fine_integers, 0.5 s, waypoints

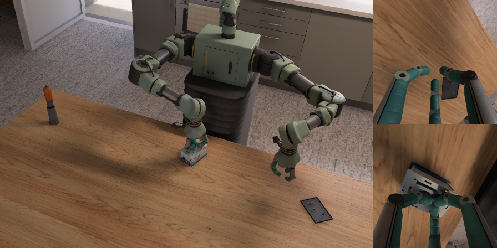R 417 16 56, -18 2 -98, -93 31 18, 2, tips 0 -14 132, 5 3 132, -6 3 132. L 476 417 104, -19 7 -98, -93 30 20, 24, tips 0 20 147, 17 -10 146, -18 -10 146. Base. Camera 1618 416 1158, -74 -28 -61, -38 92 4
41747,1556,5564,17559,-24350,-1870,175,0,-1400,13154,522,302,13188,-583,308,13173,47613,41708,10408,17704,-24436,-2557,2437,0,1992,14670,1739,-1034,14641,-1769,-1015,14640,0,0,0

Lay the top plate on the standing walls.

41682,1342,5319,17748,-24666,-1838,0,0,-781,12756,-461,-283,12410,401,-262,12398,47626,41694,10405,17709,-24439,-2571,2450,0,1995,14666,1745,-1047,14637,-1775,-1029,14636,-7,-2,0
